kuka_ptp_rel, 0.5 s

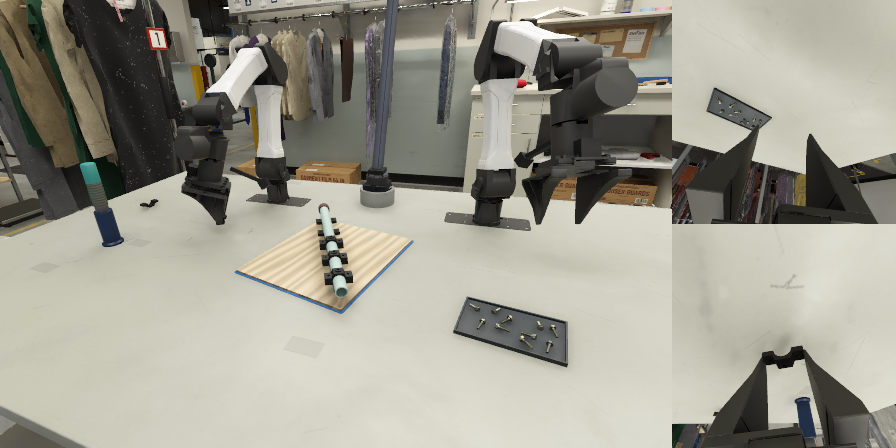R joints -2 -9 130 49 106 56, 299 -323 42, 16 -29 -94, 87 50 0, 48. L joints -23 -13 116 53 88 -4, 314 402 126, 40 13 -91, -31 95 0, 61. Camera 971 268 381, -84 -35 -41, -37 93 -4

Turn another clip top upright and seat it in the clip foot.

R: PTP_REL {A1 22.93, A2 2.81, A3 -6.90, A4 0.72, A5 -2.92, A6 -13.74}
R: GRIP(45.5)
